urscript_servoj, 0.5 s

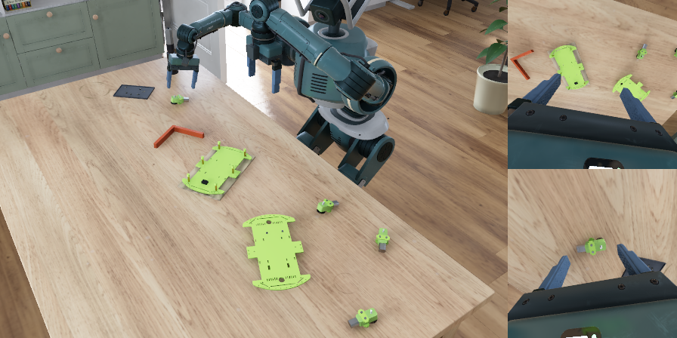R joints 103 89 -100 113 -96 84 -52, 398 -442 85, 20 -5 -98, 95 -22 20, 88. L joints 123 30 -80 88 -59 115 -112, 397 125 353, 0 0 -100, 0 100 0, 110. Torso joints 254. Base. Camera 1120 1169 1017, -44 -66 -61, -83 55 0
servoj([1.8058, 1.5507, -1.7432, 1.9791, -1.6691, 1.4688, -0.9128]) # right
rq_move(51) # right
servoj([2.1476, 0.5223, -1.3947, 1.5408, -1.0372, 2.0126, -1.9529]) # left
rq_move(0) # left
set_torso([0.254])
set_base([0.000, 0.000, 0.0000])

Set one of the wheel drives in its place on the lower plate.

servoj([1.7664, 1.5621, -1.7651, 1.9818, -1.7033, 1.4089, -0.8765]) # right
